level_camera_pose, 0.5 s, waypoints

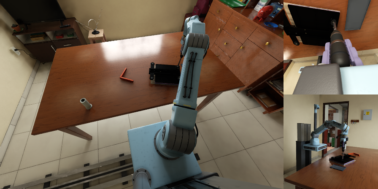R 326 530 759, -1 100 -1, 97 2 24, 33. Base. Camera 749, 0 84 54, 100 0 0
R582632440499600499597502524033 B500500500

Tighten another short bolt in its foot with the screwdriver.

R581633438499600500597501524000
